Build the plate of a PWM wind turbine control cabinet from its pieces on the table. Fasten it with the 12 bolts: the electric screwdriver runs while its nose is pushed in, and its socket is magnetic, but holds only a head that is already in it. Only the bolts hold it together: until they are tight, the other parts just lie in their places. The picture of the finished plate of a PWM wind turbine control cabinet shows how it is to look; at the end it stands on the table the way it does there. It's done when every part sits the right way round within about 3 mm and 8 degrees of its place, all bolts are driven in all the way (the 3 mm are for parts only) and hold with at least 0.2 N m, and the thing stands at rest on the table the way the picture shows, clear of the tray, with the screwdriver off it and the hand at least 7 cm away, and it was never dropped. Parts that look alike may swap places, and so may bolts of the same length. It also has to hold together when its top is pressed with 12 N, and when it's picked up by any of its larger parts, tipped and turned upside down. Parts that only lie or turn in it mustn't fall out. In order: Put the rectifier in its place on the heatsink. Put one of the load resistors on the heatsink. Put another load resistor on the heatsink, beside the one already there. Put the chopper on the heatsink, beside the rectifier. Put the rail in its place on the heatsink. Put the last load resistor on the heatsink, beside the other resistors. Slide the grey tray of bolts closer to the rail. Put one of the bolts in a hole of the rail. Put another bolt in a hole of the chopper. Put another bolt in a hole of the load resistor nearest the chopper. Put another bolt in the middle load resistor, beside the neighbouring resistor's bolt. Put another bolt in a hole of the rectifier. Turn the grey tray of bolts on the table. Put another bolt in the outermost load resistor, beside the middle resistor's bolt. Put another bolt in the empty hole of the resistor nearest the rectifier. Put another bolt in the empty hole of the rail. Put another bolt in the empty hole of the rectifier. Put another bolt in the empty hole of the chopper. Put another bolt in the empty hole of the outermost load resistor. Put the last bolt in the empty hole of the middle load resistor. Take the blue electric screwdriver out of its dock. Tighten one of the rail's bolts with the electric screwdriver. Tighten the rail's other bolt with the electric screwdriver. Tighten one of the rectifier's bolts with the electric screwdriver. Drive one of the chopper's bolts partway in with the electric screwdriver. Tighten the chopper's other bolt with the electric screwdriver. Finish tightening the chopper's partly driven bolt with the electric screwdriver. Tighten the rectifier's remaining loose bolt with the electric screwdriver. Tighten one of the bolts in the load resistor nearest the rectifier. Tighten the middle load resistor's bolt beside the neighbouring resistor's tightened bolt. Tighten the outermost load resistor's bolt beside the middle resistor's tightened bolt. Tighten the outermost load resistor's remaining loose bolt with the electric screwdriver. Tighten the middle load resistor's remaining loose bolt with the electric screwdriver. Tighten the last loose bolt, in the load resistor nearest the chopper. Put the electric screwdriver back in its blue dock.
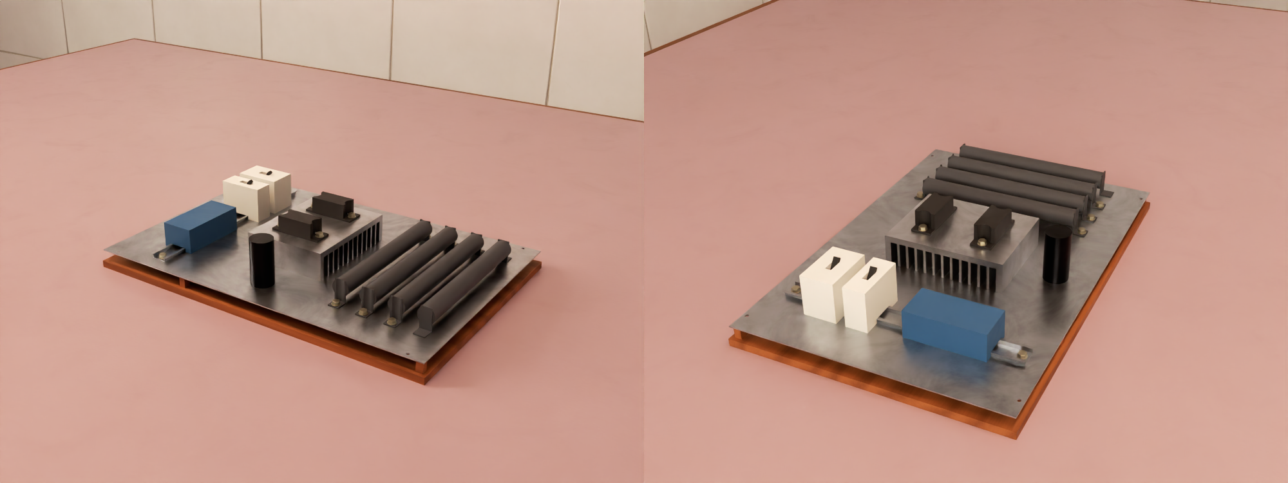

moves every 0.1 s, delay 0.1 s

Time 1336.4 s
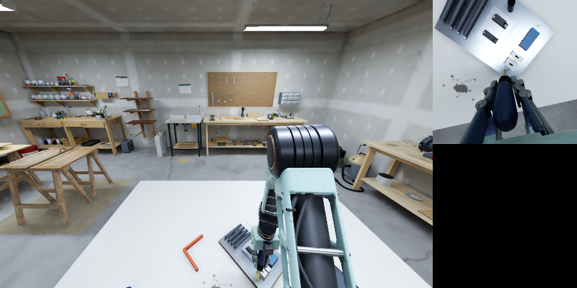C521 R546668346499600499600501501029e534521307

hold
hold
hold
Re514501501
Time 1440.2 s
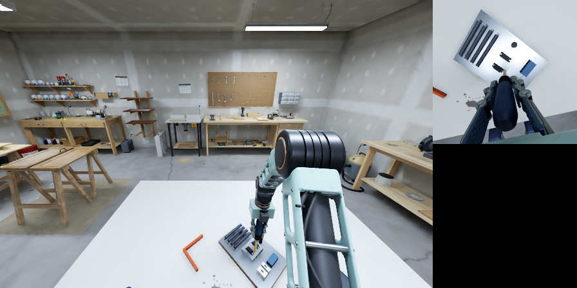C521 R548657371499600500600501501029e540524311

hold
hold
hold
hold
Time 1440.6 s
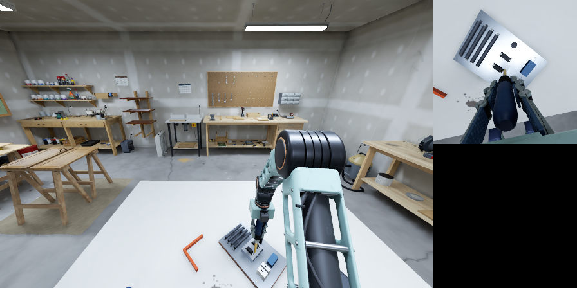C521 R548657371499600500600501501029e540524311

hold
hold
hold
hold
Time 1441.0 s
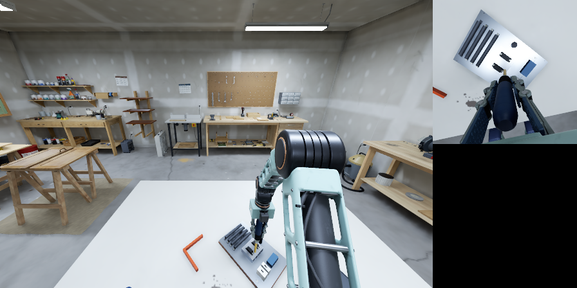C521 R548657371499600500600501501029e540524311

hold
hold
hold
hold
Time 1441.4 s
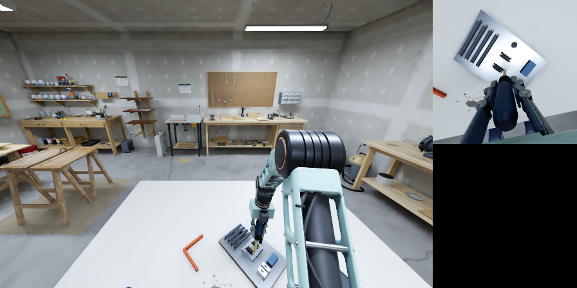C521 R548657371499600500600501501029e540524311

hold
hold
hold
hold
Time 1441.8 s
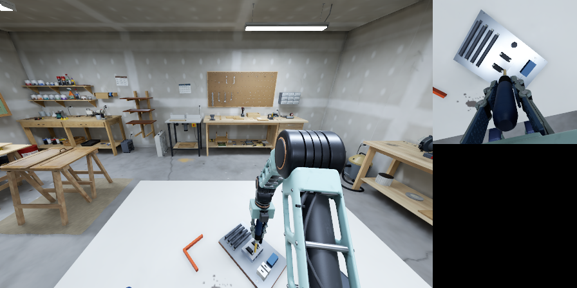C521 R548657371499600500600501501029e540524311

hold
hold
hold
hold
